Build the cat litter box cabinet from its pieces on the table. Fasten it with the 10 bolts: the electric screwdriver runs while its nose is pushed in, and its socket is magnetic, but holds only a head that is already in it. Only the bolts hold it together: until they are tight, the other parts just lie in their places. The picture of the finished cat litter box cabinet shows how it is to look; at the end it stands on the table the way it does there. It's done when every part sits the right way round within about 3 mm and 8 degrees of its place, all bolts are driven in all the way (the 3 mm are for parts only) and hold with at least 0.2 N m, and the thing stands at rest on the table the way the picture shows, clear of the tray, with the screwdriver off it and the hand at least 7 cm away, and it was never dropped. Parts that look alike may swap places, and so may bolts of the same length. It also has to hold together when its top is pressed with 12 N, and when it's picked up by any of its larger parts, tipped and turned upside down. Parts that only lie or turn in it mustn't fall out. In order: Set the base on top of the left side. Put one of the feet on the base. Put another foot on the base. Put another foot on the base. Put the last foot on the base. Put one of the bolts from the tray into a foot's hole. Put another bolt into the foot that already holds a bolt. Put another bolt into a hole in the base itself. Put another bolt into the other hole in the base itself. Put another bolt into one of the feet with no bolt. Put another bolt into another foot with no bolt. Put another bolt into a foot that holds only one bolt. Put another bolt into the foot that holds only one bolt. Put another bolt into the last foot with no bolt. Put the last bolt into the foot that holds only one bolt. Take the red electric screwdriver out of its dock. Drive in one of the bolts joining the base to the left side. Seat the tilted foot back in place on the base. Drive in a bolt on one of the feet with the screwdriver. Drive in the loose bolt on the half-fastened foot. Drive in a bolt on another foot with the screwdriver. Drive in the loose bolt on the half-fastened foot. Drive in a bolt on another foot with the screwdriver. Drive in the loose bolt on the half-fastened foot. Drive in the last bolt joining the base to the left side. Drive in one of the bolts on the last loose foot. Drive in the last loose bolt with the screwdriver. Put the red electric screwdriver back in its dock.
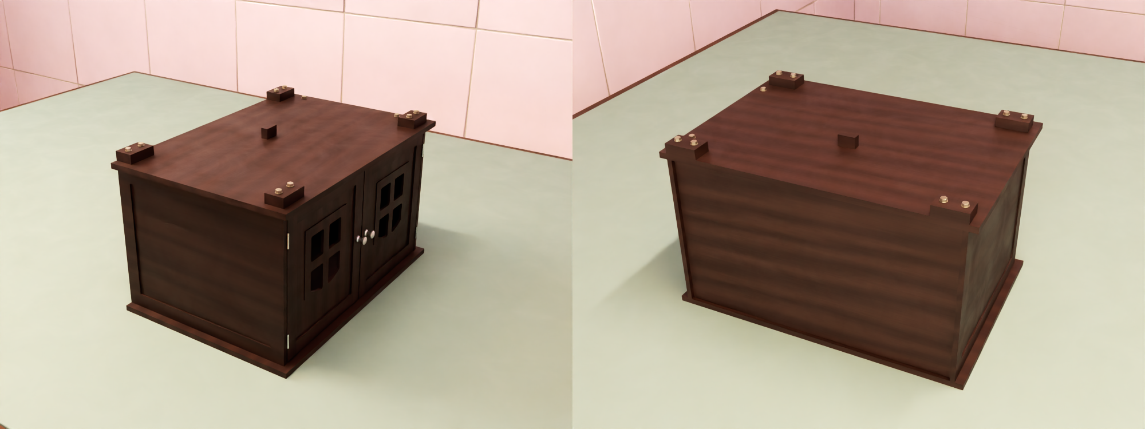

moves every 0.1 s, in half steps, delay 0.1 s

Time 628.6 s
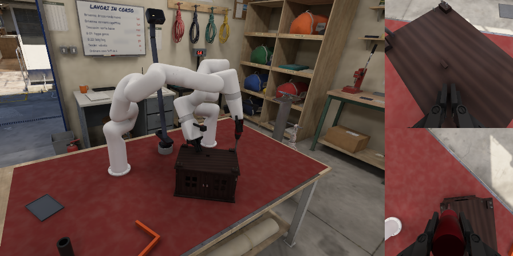C524 R562606493531595493479500402036e436558495 L512640493540581457427500431007e533547604

hold
hold
hold
hold
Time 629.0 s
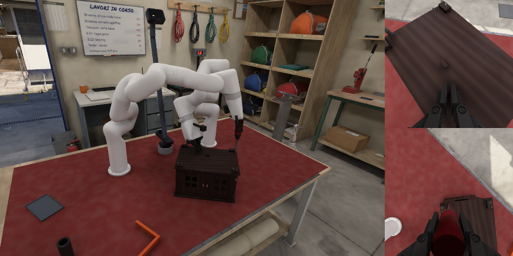C524 R562606493531595493479500402036e436558495 L512640493540581457427500431007e533547604

hold
hold
hold
hold
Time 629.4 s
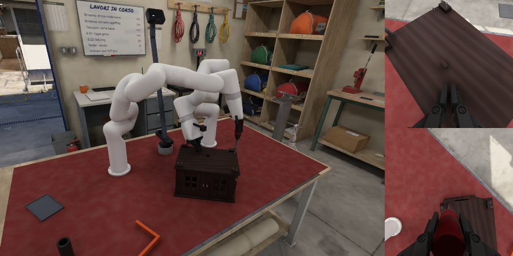C524 R562606493531595493479500402036e436558495 L512640493540581457427500431007e533547604

hold
hold
hold
hold
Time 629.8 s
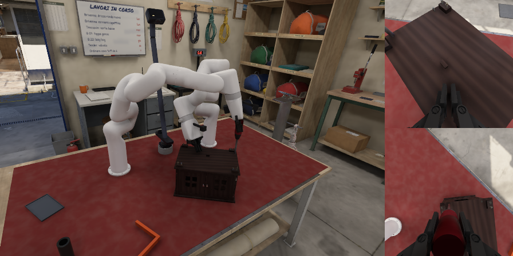C524 R562606493531595493479500402036e436558495 L512640493540581457427500431007e533547604

hold
hold
hold
hold
